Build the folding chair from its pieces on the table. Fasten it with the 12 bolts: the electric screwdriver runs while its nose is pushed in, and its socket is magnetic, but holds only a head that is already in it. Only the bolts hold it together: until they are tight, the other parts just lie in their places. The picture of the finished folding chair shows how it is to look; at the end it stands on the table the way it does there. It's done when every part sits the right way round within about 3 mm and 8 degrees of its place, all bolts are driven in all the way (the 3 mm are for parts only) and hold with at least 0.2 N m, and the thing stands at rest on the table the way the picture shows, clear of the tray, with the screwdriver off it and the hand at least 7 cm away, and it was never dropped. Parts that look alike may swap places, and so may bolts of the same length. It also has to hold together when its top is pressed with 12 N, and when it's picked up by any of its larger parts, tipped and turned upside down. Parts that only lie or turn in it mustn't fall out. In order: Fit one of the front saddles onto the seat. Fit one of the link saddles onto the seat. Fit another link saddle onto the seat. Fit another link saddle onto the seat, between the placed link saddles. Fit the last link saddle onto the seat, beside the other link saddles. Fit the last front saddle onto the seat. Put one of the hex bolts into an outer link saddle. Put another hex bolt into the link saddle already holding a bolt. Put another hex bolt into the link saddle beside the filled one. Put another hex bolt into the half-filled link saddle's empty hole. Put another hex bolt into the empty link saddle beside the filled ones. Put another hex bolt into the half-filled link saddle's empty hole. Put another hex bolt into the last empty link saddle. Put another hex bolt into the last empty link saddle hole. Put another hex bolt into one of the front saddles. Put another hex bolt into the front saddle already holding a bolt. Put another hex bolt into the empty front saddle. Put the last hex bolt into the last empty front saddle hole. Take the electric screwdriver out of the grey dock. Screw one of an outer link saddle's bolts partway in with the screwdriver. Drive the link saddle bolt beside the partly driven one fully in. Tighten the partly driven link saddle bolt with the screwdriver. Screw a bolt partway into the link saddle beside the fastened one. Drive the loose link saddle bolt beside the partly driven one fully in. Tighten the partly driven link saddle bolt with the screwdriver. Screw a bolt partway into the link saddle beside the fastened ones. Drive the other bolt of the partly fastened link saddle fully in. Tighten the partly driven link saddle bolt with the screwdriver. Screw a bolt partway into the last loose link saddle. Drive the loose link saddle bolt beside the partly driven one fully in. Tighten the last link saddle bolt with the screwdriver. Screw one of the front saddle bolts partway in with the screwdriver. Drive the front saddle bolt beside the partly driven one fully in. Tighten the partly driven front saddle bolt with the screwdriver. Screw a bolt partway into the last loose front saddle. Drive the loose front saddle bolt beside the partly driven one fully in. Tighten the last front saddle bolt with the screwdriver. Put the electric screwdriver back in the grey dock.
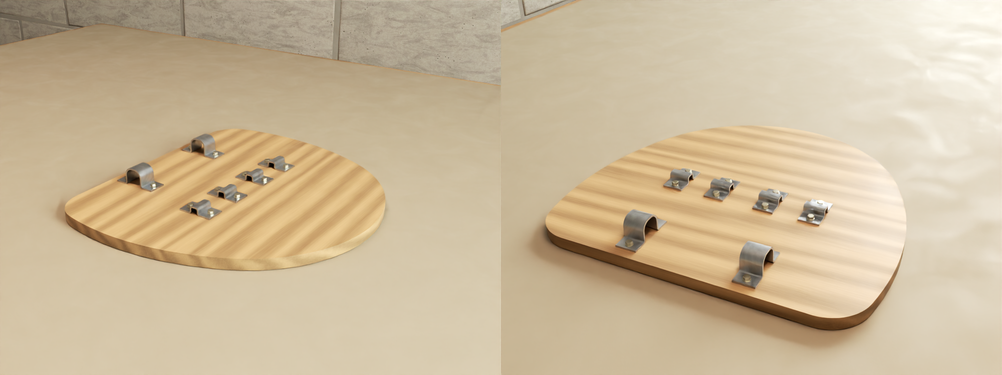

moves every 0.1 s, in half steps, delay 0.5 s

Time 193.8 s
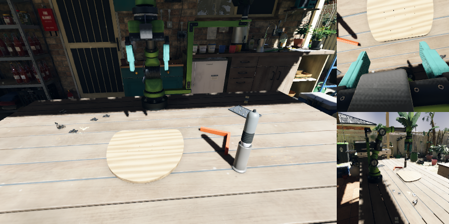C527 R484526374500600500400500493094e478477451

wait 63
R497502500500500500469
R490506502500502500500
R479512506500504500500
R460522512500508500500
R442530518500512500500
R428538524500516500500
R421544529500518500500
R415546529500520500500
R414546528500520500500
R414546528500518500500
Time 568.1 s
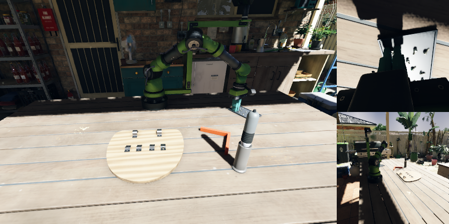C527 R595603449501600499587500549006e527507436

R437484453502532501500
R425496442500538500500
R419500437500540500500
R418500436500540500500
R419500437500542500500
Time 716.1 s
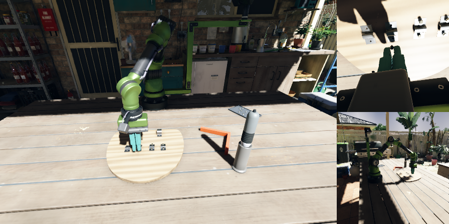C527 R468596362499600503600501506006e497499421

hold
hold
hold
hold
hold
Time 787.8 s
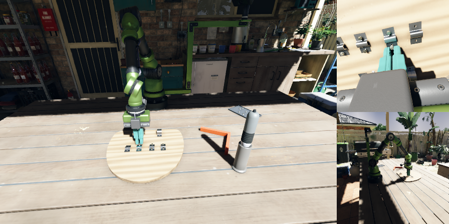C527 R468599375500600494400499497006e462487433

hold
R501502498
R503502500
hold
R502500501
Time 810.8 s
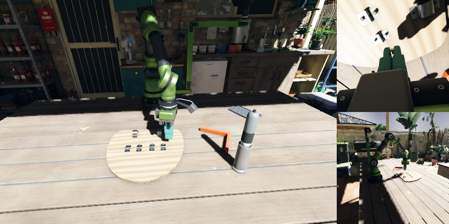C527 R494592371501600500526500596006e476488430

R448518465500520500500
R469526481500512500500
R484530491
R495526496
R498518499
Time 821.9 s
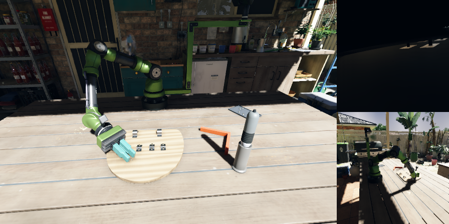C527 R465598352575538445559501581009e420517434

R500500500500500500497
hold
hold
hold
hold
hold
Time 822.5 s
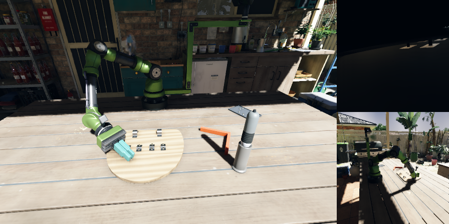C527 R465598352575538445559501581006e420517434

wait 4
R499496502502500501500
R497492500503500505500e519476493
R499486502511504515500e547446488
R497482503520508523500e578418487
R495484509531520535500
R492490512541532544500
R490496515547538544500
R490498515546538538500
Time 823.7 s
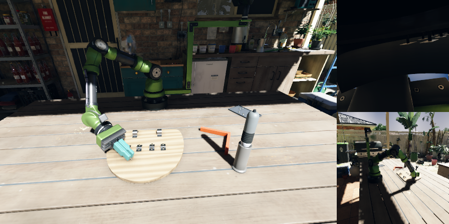C527 R465596353572544446560500580006e424511433

R491500513545538534500
R489502512546540530500
R489504512548542527500
R487506515551546524500
R484508518552552519500
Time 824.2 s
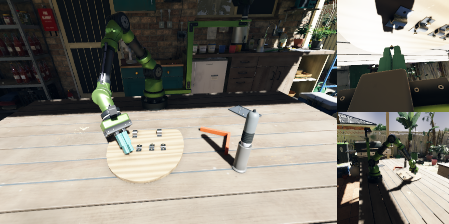C527 R462594356536582455579499561006e455489433

R486510519546550514500
R490514515533538508500
R495516509519524503500
R497514503
R499508502
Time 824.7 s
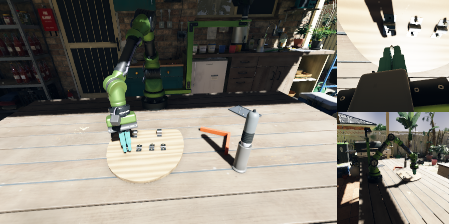C527 R459594360504599489597499524006e481492425

R500502500500500500500
R500500500
R500500500
hold
hold
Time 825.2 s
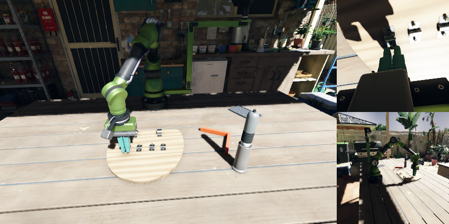C527 R458598362499600505600501504006e485498419

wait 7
R500502500
R500504500
R500508500
R500510500
R498508499
R498506499
R500504500
hold
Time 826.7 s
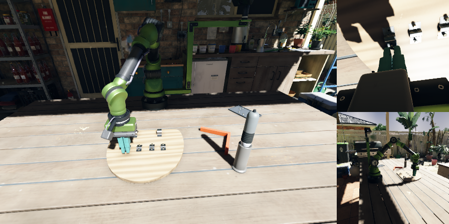C527 R458598362499600505600500504006e485498418

R500502503
hold
R500502503
hold
R500502503
hold
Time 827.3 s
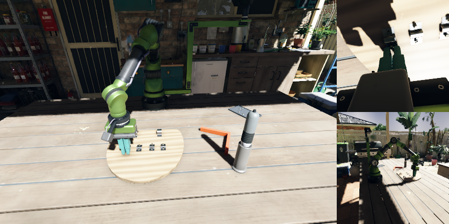C527 R458599362499600505600501504006e485499418

R500502500
R501502498
R503504500
hold
R501502498
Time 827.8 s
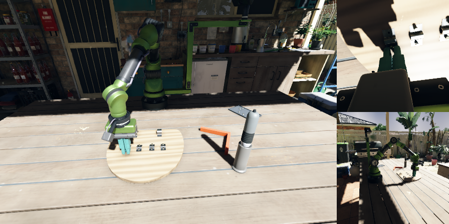C527 R458600362499600505600501504006e485498418

R498502496
R497504497
R497504500
hold
R497502503
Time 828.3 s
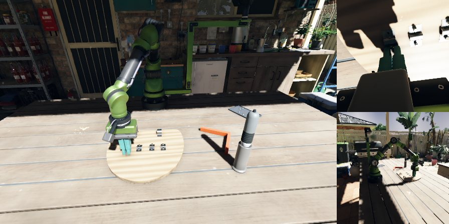C527 R458600362499600505600501504006e485499418

hold
R500502503
hold
R502502501
hold
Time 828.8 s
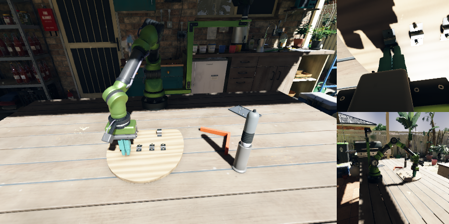C527 R458600362499600505600500504006e485499418

R501502498
hold
R500502500
hold
hold
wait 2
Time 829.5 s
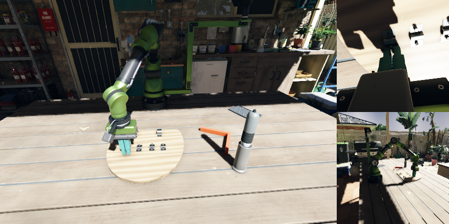C527 R458601362499600505600501504006e485499418

hold
Re540520490
R500502500500500500520
R500502500500500500500
hold
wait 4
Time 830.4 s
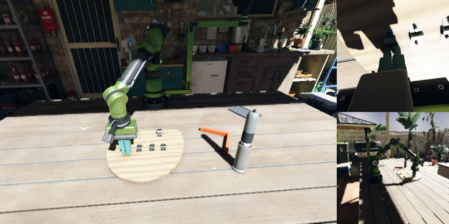C527 R458601362500600505600500504016e490501417

hold
hold
hold
hold
hold
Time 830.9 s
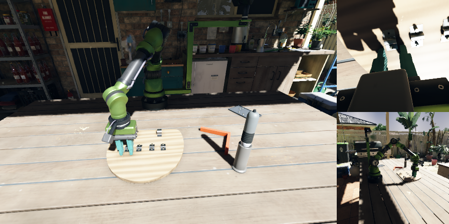C527 R458601362500600505600500504026e490501417

hold
hold
hold
hold
hold
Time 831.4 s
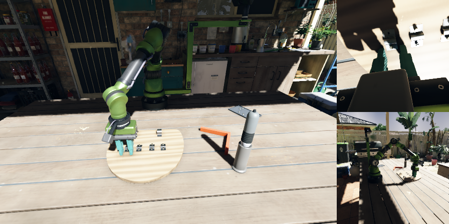C527 R458601362500600505600500504026e490501417

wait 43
R500496500
R500492500
R500484497
R500474497
R511470496496500499500
R527472494487498499504
R549478490476496497500
R571484486464492495500
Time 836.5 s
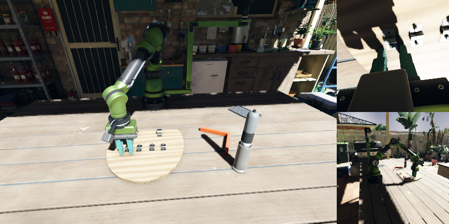C527 R458600362500600505600500504026e490501417

R591490481454490494500
R604494479448490492500
R597494484454492492500
R577494488464494495500
R563494489470496495500
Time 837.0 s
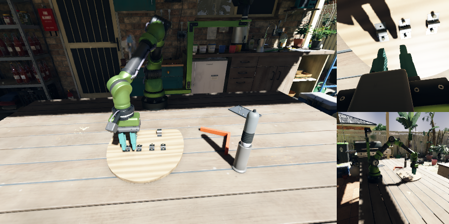C527 R466593360501600492600499506026e493493426

R559496491473496495500
R544502496480496496500
R530502500490498496500
R520496502494500498500e429504490
R521498503494500498500
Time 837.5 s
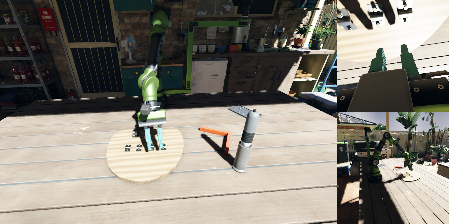C527 R490591356509589455599497514030e491485437

R520496502491500498500
R527496500490498496500
R523496499493498496500
R523498499493498496500
R521500500493500496500
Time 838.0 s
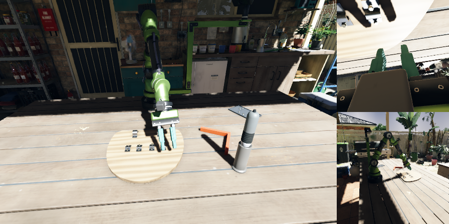C527 R498591355512581443599497516030e473485434

R520498502493500496500
R542498507488500495500
R575496515478500491500e489530464
R599494523475502489500
R600492532479506487500
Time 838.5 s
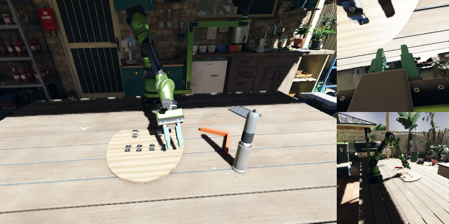C527 R505590355515576437598495517030e466487432

R595492541493512486500
R588490548508518485500e559502493
R584488553519524482500
R579488562530528478500
R577488567538528475500
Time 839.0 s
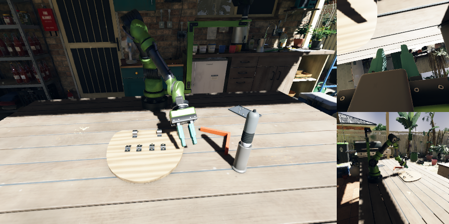C527 R522589359519564426598491517030e468493424

R575488569544526475500
R572492569542522476500
R570496572541516480500
R571500576539510486500
R573504580535504491500
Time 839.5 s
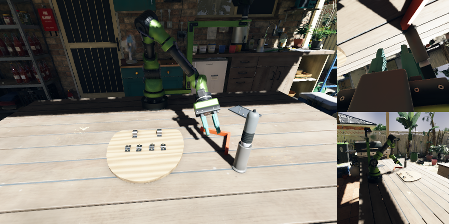C527 R547586376515574434596472491030e482491426

R572506585532498497500e532530475
R569506585531494501500
R564508588527488505500
R560514590522484509500
R557516593518480513500e564542487
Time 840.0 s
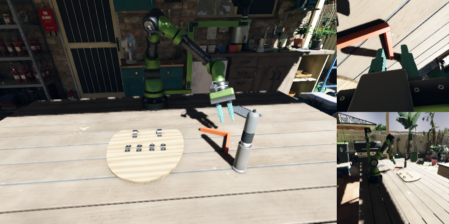C527 R564585393521589460588465468030e488492425

R556516594515478516500
R553516594513476519500e580544506
R553518592510476519500
R546520583510478516500
R537524567507482514500
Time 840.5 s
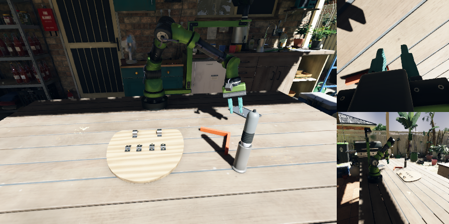C527 R582587417519597485592477469030e502502420

R526528547505486510500
R514532526503492505500
R506528508
R502520501
R500510500
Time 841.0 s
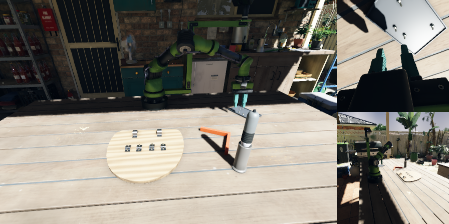C527 R596593442503600498599497489030e522512425

hold
hold
hold
hold
hold
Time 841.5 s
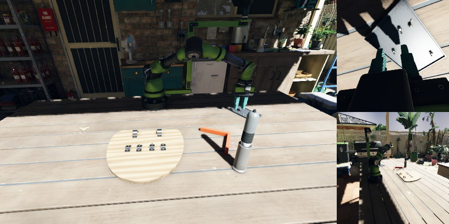C527 R598599446500600499600500493030e527517427

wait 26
R500500500500500500493
R500502500
R500502500500502500500e500508494
R500504500502504501504
R501506498
R501508498500502500493
R500510500
R499512502
R500514500500500500504
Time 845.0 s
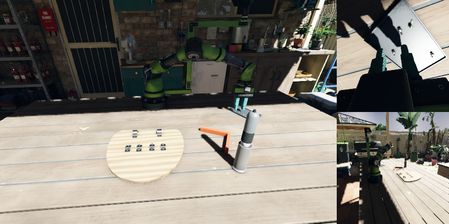C527 R598599446500600499600500492024e527518426

R500514500500500500504
R500510500500500500496
R500508500
hold
R500500500
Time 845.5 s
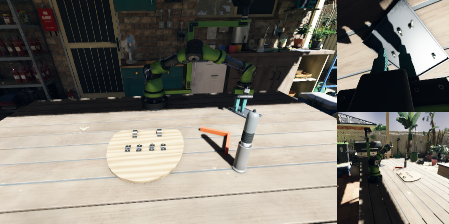C527 R598602445500600500600500490017e527519426

hold
hold
hold
hold
hold
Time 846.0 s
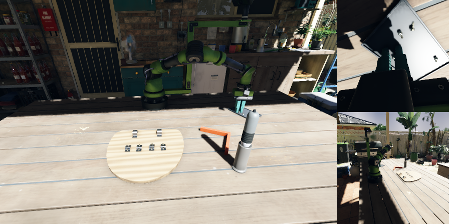C527 R598604445500600500600500490012e528520426

R500500500500500500497
hold
hold
R501500498500500500497
hold
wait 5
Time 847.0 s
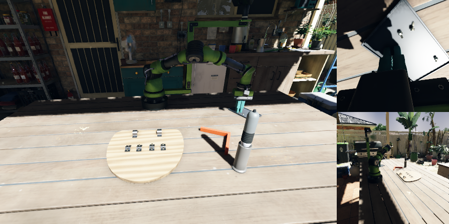C527 R598604445500600500600500490006e528520426

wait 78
R500498500
R500492500
R500480500
R498464499500498500500
R492456493494494500500
R482458481487486502500
R468466467480476501500
R454480449469466499500e460464491
R446490437462458498500
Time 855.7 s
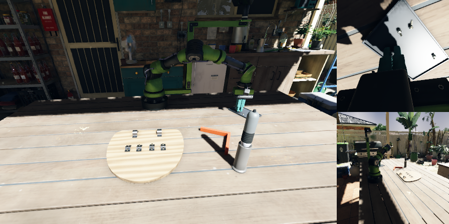C527 R598599445500600500600500491006e527517426

R442496430459452496500
R442496430458452490500
R442496433461452487500e422466482
R445496435464450487500
R447496440469448486500e403486471
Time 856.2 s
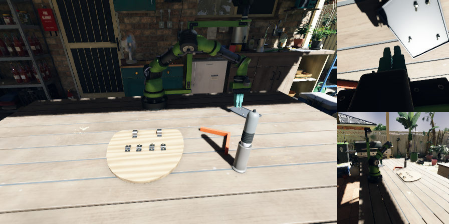C527 R587592433505596474598501520006e518508425

R448496444477444487500
R453498448484442491500
R456498450487440494500e369526467
R457496452488440492500
R459496456491444495500
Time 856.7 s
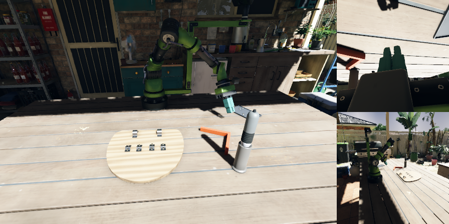C527 R572591416534581453578503562006e496499420

R466496462494452500500
R472498468496456505500
R479508481500464506500e540430554
R487512491500474506500e595416570
R495492485497484503500e610420584
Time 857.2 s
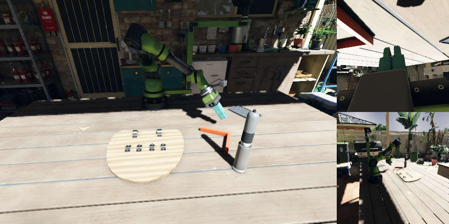C527 R561590404558575469540507591006e463504414

R499478480494490500500e578448566
R496484486496490502500
R494496489499490504500
R494498489500490506500
R495500490499488507500
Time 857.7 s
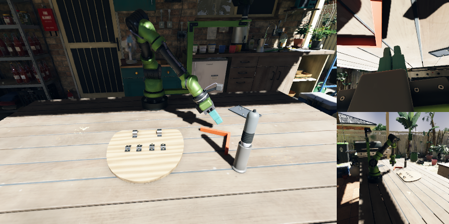C527 R556590398562577485511511599006e476487430

R495500490498488506500
R492498488498484506500
R483492474494468513500
R475490462487454521500
R470488455485446524500
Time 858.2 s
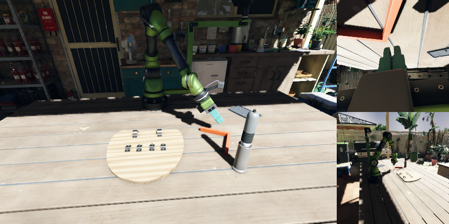C527 R555589395560579489502512599006e484484436

R470488452483444522500
R469486451479444521500
R467482450477444520500
R467480450476444519500
R467478447473444516500
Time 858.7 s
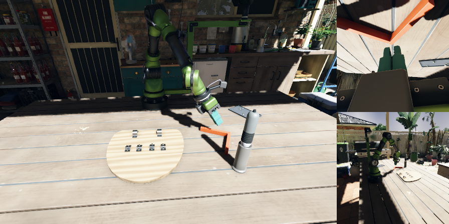C527 R549586386548587502463519591006e488485435

R465476446471444515500
R463474446468444512500
R464472447469442508500
R463474449471442506500
R456480453473442503500
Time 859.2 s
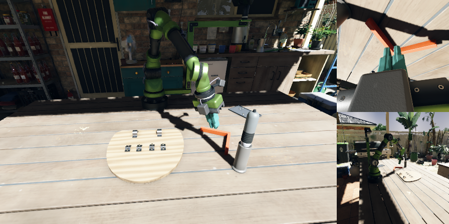C527 R541581372531595501420526554006e489488431

R449486458477440501500
R440496463483438501500
R433504467486436504500
R427506471487436502500
R423508475487436502500
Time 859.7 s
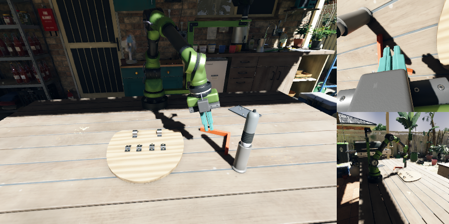C527 R529574359528596491404528497006e484489429

R421510478490436502500
R418516484490436505500
R413526493494438510500
R409532503495440514500
R406538510494440519500
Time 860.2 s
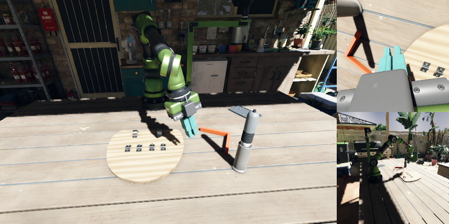C527 R510575351529596496422522441006e472493423

R405540515493440523500
R405542515491442522500
R409542513490446520500
R425544509491454516500
R445544505492464512500
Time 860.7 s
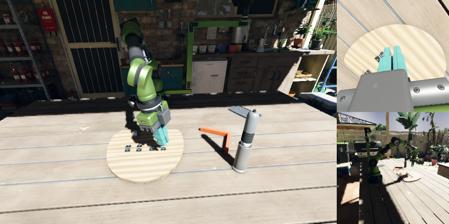C527 R489582350519598504459512409006e463499419

R468542503495480506500
R485536502497492503500
R494526500
R498516499
hold
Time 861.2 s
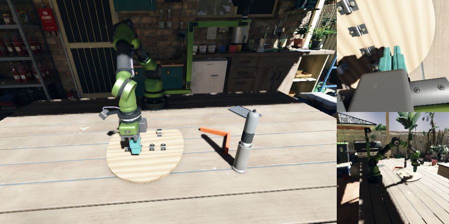C527 R468594353501600501503501400006e457499420

hold
R500500500
hold
R500500500
hold
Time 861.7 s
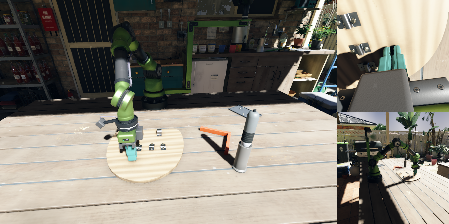C527 R466600353500600500507500400006e456501419

R500504500
R498508499
R498510499500498500500
R500510500
R500510500
R500500500
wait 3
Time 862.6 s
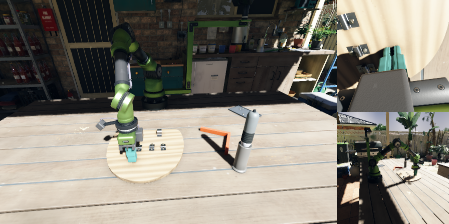C527 R465601353500600500507500400006e456502418

hold
hold
R502500501500500500522
hold
hold
